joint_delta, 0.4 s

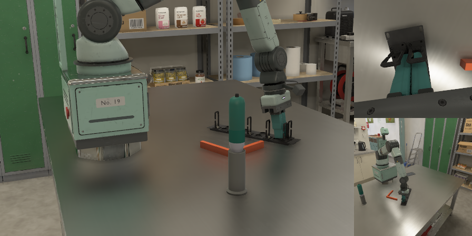R joints 12 59 5 100 -39 18 -95, 499 -135 26, 9 -14 -99, -85 -53 -1, 6. Camera -203 -1332 449, 29 92 -26, 95 -31 -3

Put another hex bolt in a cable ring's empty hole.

R495504495498499497505494
